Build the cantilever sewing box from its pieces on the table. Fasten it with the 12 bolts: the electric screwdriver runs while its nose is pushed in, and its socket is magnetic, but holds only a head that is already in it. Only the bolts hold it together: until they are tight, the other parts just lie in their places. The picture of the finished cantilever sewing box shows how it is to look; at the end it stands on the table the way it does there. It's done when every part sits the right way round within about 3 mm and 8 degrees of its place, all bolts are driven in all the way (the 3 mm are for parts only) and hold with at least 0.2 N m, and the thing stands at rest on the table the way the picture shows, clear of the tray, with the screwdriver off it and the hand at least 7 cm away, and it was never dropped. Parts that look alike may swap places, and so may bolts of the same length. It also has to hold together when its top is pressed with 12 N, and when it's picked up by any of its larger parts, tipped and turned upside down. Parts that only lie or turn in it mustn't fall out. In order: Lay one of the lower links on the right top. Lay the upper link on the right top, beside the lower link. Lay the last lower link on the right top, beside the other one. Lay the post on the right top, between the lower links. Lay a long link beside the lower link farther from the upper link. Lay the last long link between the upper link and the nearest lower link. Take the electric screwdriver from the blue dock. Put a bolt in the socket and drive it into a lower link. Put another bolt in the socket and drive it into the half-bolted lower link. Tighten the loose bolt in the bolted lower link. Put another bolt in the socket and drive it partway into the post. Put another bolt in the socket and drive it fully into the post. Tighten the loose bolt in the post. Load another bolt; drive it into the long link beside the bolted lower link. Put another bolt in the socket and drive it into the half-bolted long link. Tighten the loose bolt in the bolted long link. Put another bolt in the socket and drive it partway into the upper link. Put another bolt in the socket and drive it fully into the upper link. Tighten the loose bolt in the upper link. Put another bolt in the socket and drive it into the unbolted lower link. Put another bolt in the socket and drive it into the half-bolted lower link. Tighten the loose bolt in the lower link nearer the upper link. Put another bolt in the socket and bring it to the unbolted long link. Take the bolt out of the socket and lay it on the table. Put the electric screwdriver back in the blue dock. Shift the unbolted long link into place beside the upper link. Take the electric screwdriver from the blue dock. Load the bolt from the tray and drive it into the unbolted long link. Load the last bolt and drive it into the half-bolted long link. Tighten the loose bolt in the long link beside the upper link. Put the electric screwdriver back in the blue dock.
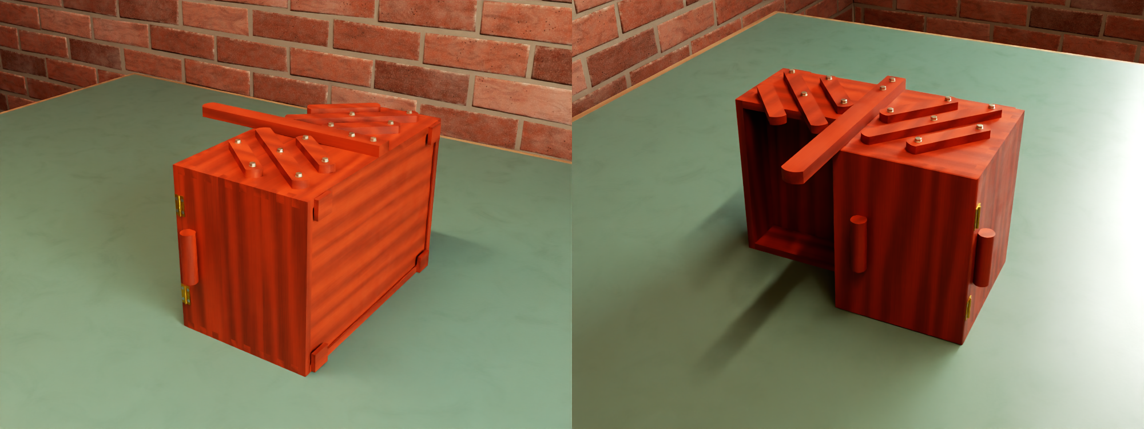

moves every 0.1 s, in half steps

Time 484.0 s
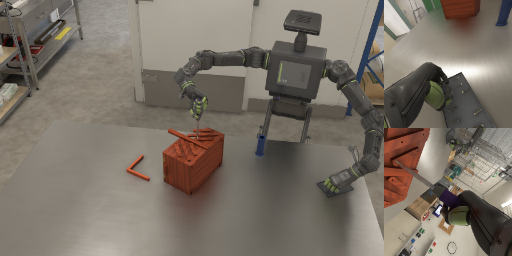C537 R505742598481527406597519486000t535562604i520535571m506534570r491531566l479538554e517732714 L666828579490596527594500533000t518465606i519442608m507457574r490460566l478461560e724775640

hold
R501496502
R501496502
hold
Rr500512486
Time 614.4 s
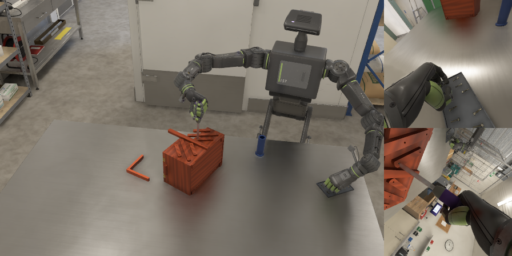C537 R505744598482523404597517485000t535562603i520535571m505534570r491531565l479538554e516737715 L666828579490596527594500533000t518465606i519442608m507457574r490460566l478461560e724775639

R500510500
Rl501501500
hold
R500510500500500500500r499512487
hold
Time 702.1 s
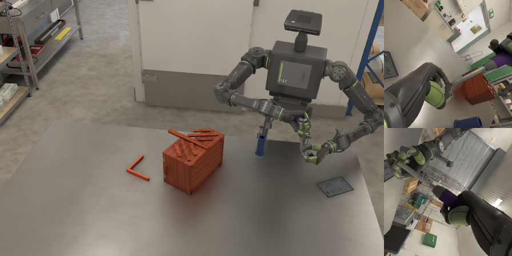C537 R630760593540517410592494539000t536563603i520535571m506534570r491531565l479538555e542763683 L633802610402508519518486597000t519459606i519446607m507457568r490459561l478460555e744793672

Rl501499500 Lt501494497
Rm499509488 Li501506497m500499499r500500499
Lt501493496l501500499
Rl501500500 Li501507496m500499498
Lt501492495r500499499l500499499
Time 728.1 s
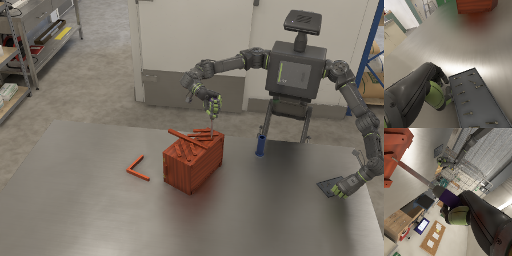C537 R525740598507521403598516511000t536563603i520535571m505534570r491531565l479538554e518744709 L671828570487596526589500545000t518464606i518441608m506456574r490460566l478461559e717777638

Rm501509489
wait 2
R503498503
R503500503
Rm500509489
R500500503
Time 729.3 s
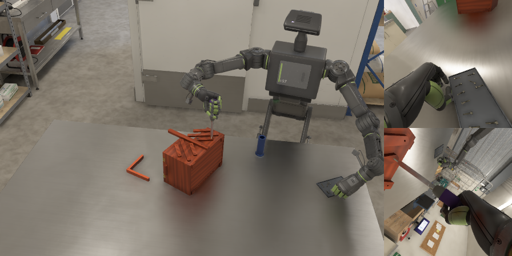C537 R526742598507521403598516511000t536563603i520535571m506534570r491531565l479538555e518745710 L671828570487596526589500545000t518464606i518441608m506456574r490460566l478461559e717777638

R503502503m499509489
R501502504
Ri501509486
R501498502
R501498502
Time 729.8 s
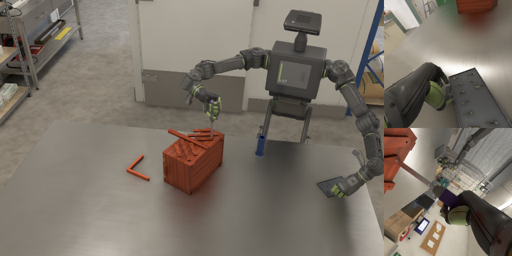C537 R526743598507521402598516511000t536563603i519535571m505534570r491531565l479538555e518746710 L671828570487596526589500545000t518464606i518441608m506456574r490460566l478461559e717777638

hold
Rr499512486l501500500
Rm500509489
hold
R503496503
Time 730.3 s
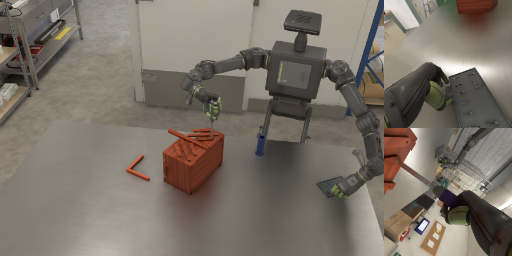C537 R525743598507521403598516511000t536563603i519535571m505534570r491531565l479538555e518746710 L671828570487596526589500545000t518464606i518441608m506456574r490460566l478461559e717777638

hold
hold
hold
R501500502m501509489
R501506502
R501508502l501501499
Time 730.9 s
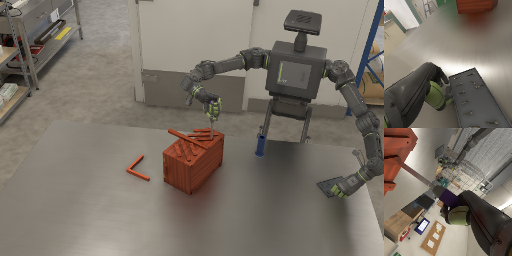C537 R526744598507521402598516511000t536563603i519535571m506534570r491531565l479538555e518746710 L671828570487596526589500545000t518464606i518441608m506456574r490460566l478461559e717777638

R501510502
R501512502
R500512500
R500510500
Rl501500500
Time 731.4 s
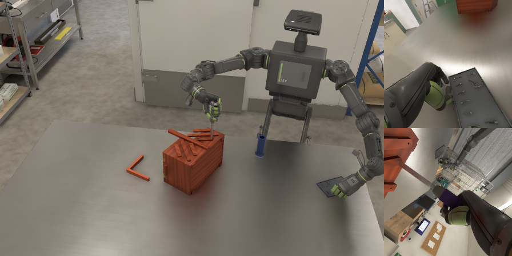C537 R526744598507522403598516511000t536563603i519535571m506534570r491531565l479538554e518746709 L671828570487596526589500545000t518464606i518441608m506456574r490460566l478461559e717777638

R500510500m500509489
hold
R501510502i502509486
R501510502498500501500
hold
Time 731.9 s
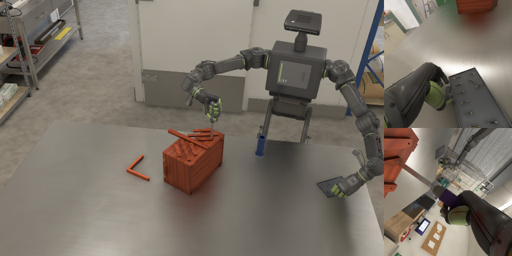C537 R526745598507522403598516511000t536563603i520535571m506534570r491531565l479538554e518746709 L671828570487596526589500545000t518464606i518441608m506456574r490460566l478461559e717777638

hold
R500510503
hold
R498510501
Rr499512487
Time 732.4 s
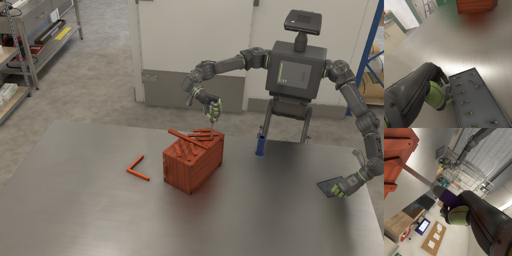C537 R526745598507522403598516511000t536563603i520535571m506534570r491531565l479538554e518746709 L671828570487596526589500545000t518464606i518441608m506456574r490460566l478461559e717777638

R500512500l501500501
hold
Rm499509488
R500510503
hold
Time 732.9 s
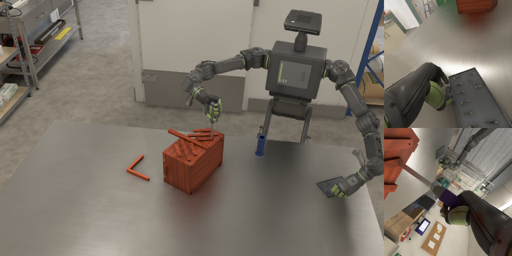C537 R526745598507522403598516511000t536563603i520535571m505534570r491531565l479538555e518747709 L671828570487596526589500545000t518464606i518441608m506456574r490460566l478461559e717777638

hold
Rm500509489l501499500
R498512501
hold
Rr498512487
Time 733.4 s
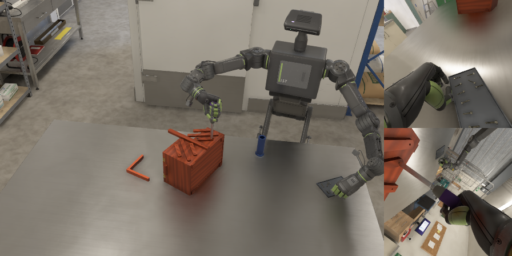C537 R526745598507522403598516511000t536563603i520535571m505534570r491531565l479537555e518747709 L671828570487596526589500545000t518464606i518441608m506456574r490460566l478461559e717777638

hold
Rm501509489
Rr499512487
Rl501501500
R501512502
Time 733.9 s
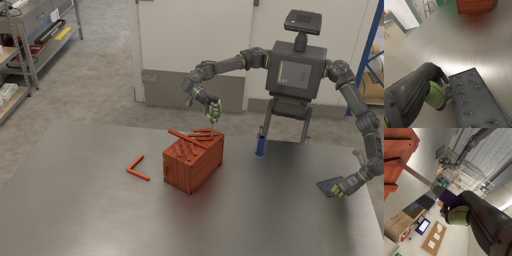C537 R526745598507522403598516511000t536563603i520535571m506534570r491531565l479537555e518747709 L671828570487596526589500545000t518464606i518441608m506456574r490460566l478461559e717777638

hold
hold
R498510501
hold
hold
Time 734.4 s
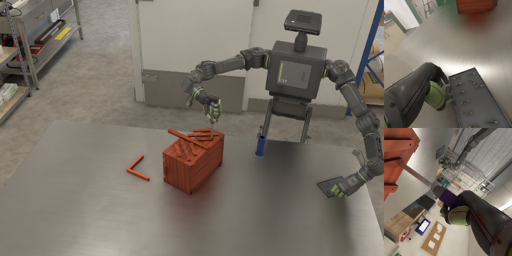C537 R526746598507522403598516511000t536563603i520535571m506534570r491531565l479538555e518747709 L671828570487596526589500545000t518464606i518441608m506456574r490460566l478461559e717777638

hold
R498512501
Ri502509487
hold
Rl501500499
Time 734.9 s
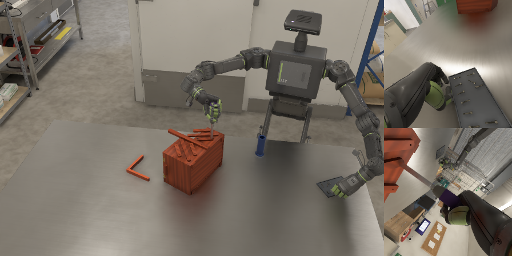C537 R526746598507522403598516511000t536563603i520535571m506534570r491531565l479538555e518747709 L671828570487596526589500545000t518464606i518441608m506456574r490460566l478461559e717777638

Rm500509489
Rr500512487
R501512502
hold
Rr499512487
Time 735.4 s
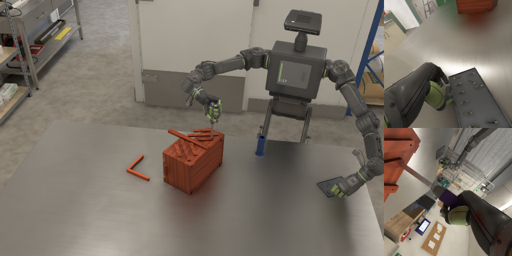C537 R526746598507522403598516511000t536563603i520535571m506534570r491531565l479538554e518747709 L671828570487596526589500545000t518464606i518441608m506456574r490460566l478461559e717777638

Rl501500500
hold
hold
hold
R498512501
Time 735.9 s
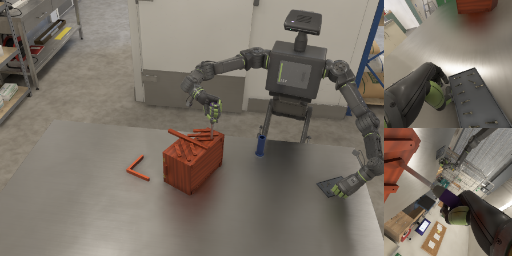C537 R526746598507522403598516511000t536563603i520535571m506534570r491531565l479538554e518747709 L671828570487596526589500545000t518464606i518441608m506456574r490460566l478461559e717777638

hold
hold
hold
hold
Ri501509487l501501501
